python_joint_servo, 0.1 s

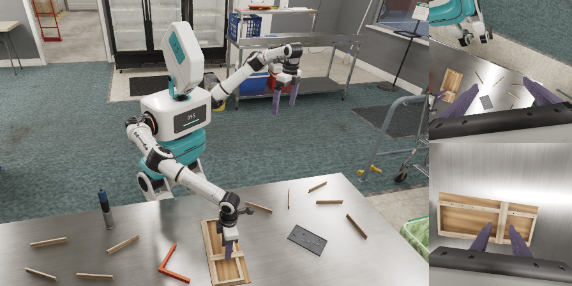R joints 97 18 -124 48 -63 72 -33, 623 -225 58, 1 0 -100, 83 -55 1, 48. L joints -33 146 57 65 130 -112 25, 458 298 458, 0 0 -100, 0 100 0, 128. Torso joints 308. Base. Camera 1082 -773 1035, -59 59 -55, 70 72 3
right.servo_j([1.698, 0.319, -2.163, 0.835, -1.091, 1.256, -0.579])
right.gripper.move(0.048)
left.servo_j([-0.574, 2.555, 0.986, 1.127, 2.268, -1.958, 0.435])
left.gripper.move(0.128)
torso.move(0.308)
base.move(0.000, 0.000, 0.000)

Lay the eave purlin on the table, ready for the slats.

right.servo_j([1.674, 0.309, -2.159, 0.798, -1.087, 1.260, -0.601])
right.gripper.move(0.045)
